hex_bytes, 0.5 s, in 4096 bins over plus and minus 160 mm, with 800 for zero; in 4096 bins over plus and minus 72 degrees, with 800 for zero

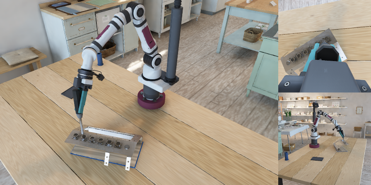R -263 619 726, -22 85 -48, -64 25 73, 28. Camera 850, 0 59 81, 100 0 0

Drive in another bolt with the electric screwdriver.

80B7D98197D47E47E8FFF
